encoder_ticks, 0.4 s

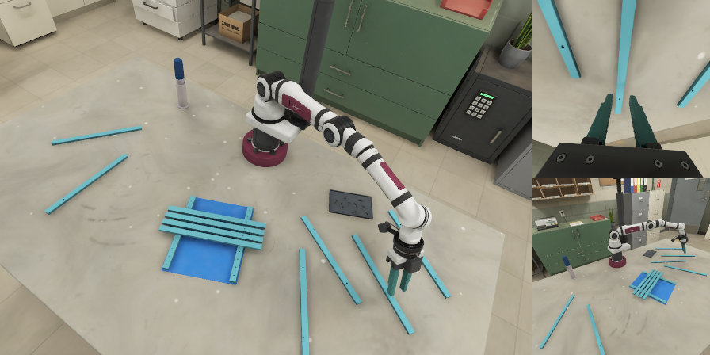R joints -68 76 29 -24 65 0, 270 599 56, 21 27 -94, -79 61 0, 30. Camera 809 435 902, -59 -30 -75, -54 84 9
1279,2918,2379,1776,2785,2052,30

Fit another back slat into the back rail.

1281,2911,2418,1786,2747,2067,33
